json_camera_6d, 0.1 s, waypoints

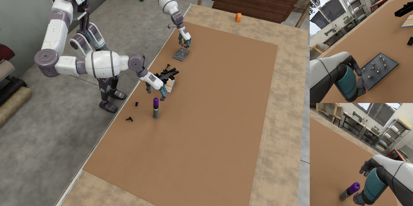R 6 -54 1321, 2 61 80, 85 41 -33, 72, tips 21 12 153, 34 104 155, 9 104 154. L 254 -497 1903, 0 59 80, -74 -54 40, 0, tips 24 -44 133, 27 -74 135, 9 -54 92. Base. Camera 2033, 0 -59 -80
{"right": {"position": [0.006, -0.054, 1.321], "rotation": [0.525, -0.682, 0.509, 0.851, 0.409, -0.330], "gripper": 0.072, "thumb": [0.021, 0.012, 0.153], "index": [0.034, 0.104, 0.155], "middle": [0.009, 0.104, 0.154]}, "left": {"position": [0.254, -0.497, 1.903], "rotation": [-0.668, 0.600, -0.441, -0.745, -0.536, 0.398], "gripper": 0.000, "thumb": [0.024, -0.044, 0.133], "index": [0.027, -0.074, 0.135], "middle": [0.009, -0.054, 0.092]}, "base": [0.000, 0.000, 0.000]}

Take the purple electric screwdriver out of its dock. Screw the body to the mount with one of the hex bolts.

{"right": {"position": [0.005, -0.050, 1.325], "rotation": [0.526, -0.671, 0.523, 0.845, 0.344, -0.410], "gripper": 0.070, "thumb": [0.021, 0.014, 0.153], "index": [0.034, 0.103, 0.155], "middle": [0.009, 0.103, 0.154]}, "left": {"position": [0.244, -0.485, 1.901], "rotation": [-0.678, 0.593, -0.435, -0.735, -0.544, 0.404], "gripper": 0.001, "thumb": [0.025, -0.049, 0.131], "index": [0.028, -0.069, 0.133], "middle": [0.009, -0.054, 0.088]}, "base": [0.001, 0.000, 0.000]}
